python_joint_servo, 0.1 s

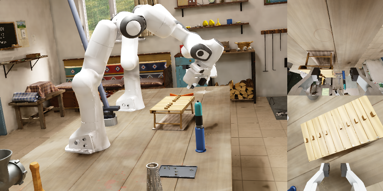R joints 10 28 23 100 14 80 -124, 508 -14 214, -57 12 -82, 42 89 -17, 22. L joints -9 6 6 138 35 45 -126, 531 337 164, -5 -42 -91, 99 -11 0, 60. Camera 719 -1784 579, -26 94 -22, 97 24 -9
right.servo_j([0.177, 0.486, 0.402, 1.749, 0.242, 1.397, -2.158])
right.gripper.move(0.022)
left.servo_j([-0.156, 0.110, 0.099, 2.415, 0.607, 0.792, -2.205])
left.gripper.move(0.060)

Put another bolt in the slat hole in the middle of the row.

right.servo_j([0.138, 0.382, 0.369, 1.800, 0.277, 1.464, -2.023])
left.servo_j([-0.156, 0.109, 0.099, 2.415, 0.606, 0.791, -2.205])
